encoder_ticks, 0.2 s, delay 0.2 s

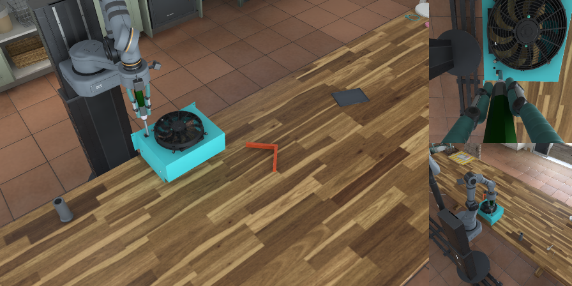R joints -34 47 -3 136 -15 54 19, 400 37 265, 0 -1 -100, 72 69 0, 28. Torso joints 789. Base. Camera 1435 -365 1205, -57 39 -72, 60 80 -4
1660,2587,2019,3594,1881,2668,2261,28,789,0,0,2048

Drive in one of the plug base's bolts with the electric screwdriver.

1665,2587,2020,3593,1883,2668,2255,1,789,0,0,2048
